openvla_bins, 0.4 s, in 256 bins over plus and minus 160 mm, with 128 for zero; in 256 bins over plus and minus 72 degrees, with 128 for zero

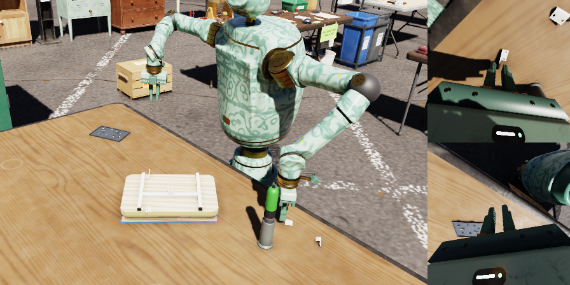R -268 -203 1895, -6 88 47, 100 7 -1, 16. L 221 233 1350, -6 88 47, -8 46 -88, 14. Base. Camera 849, 6 -88 -47

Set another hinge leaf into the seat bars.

128 128 128 128 128 128 36 127 134 131 128 128 128 31 128 128 128
